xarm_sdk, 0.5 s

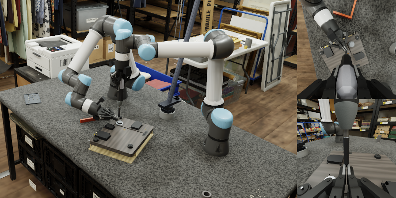R 419 -43 117, -48 85 -23, 87 50 1, 2. L 405 -25 320, 1 1 -100, -100 3 -1, 32. Camera 1482 1122 1032, -67 -59 -44, -69 72 9
right.set_servo_cartesian([418.6, -43.3, 116.9, 177.0, -76.9, 122.8])
right.set_gripper_position(18)
left.set_servo_cartesian([404.5, -25.5, 320.3, -179.7, 0.6, -91.9])
left.set_gripper_position(320)

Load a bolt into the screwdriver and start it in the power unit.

right.set_servo_cartesian([418.6, -43.4, 115.9, 177.2, -76.9, 122.5])
right.set_gripper_position(168)
left.set_servo_cartesian([404.3, -25.7, 321.3, -179.9, 0.2, -91.9])
left.set_gripper_position(222)
